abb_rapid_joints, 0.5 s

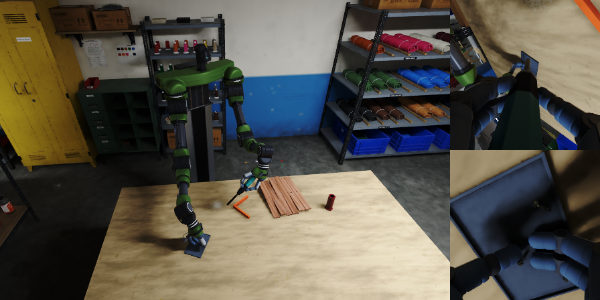R joints 27 41 50 30 -63 129, 701 -478 763, 0 0 -100, -95 -30 0, 7, tips 0 -12 129, 12 12 131, -12 12 131. L joints -20 46 71 13 -93 -102, 676 -135 980, -16 -78 -61, 64 39 -66, 18, tips 0 18 144, 12 -17 146, -12 -17 146. Torso joints 538. Base. Camera 1522 -848 2000, -68 47 -57, 57 82 -1
T_ROB_R: MoveAbsJ [26.8,40.8,50.2,30.2,-63.1,128.7], vmax, fine, tool0;
T_ROB_R: g_MoveTo 7.2;
T_ROB_R: Set_thumb [0.0,-12.2,128.6];
T_ROB_R: Set_index [11.5,12.3,130.6];
T_ROB_R: Set_middle [-11.5,12.0,130.7];
T_ROB_L: MoveAbsJ [-19.8,45.6,71.2,13.0,-92.8,-101.7], vmax, fine, tool0;
T_ROB_L: g_MoveTo 18.3;
T_ROB_L: Set_thumb [0.0,18.2,144.4];
T_ROB_L: Set_index [11.5,-17.4,146.2];
T_ROB_L: Set_middle [-11.5,-16.9,145.8];
Set_torso [537.6];
Set_base [0.0,0.0,0.0];

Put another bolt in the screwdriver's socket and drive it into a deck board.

T_ROB_R: MoveAbsJ [26.8,40.8,49.9,30.2,-63.0,128.6], vmax, fine, tool0;
T_ROB_R: g_MoveTo 0.0;
T_ROB_R: Set_thumb [0.0,-7.2,128.8];
T_ROB_R: Set_index [11.5,6.7,129.7];
T_ROB_R: Set_middle [-11.5,5.4,129.8];
T_ROB_L: MoveAbsJ [-19.8,45.7,71.3,13.1,-92.9,-101.7], vmax, fine, tool0;
T_ROB_L: g_MoveTo 3.0;
T_ROB_L: Set_thumb [0.0,-3.9,134.3];
T_ROB_L: Set_index [11.5,4.3,136.5];
T_ROB_L: Set_middle [-11.5,2.6,137.2];
Set_base [0.1,0.1,0.0];
